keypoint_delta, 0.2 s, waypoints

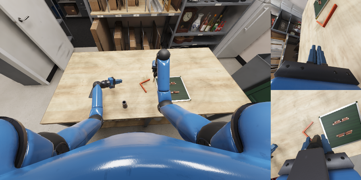R 176 566 534, 4 94 34, 99 0 -11, 37. L -146 717 537, 76 40 51, -16 88 -44, 6. Base. Camera 829, 0 86 52, 100 0 0

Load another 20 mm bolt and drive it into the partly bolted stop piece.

R544510481511501499491500501 L483496497480526501497519493 B500500500
